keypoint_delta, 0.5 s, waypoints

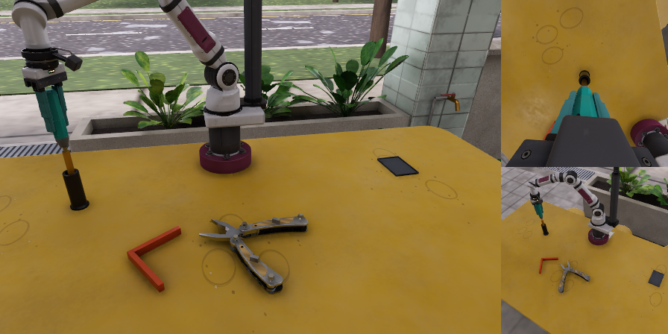R -463 311 789, -5 100 1, 32 0 95, 30. Camera 548, 0 48 88, 100 0 0

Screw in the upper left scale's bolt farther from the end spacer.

R578463468512500528492500471
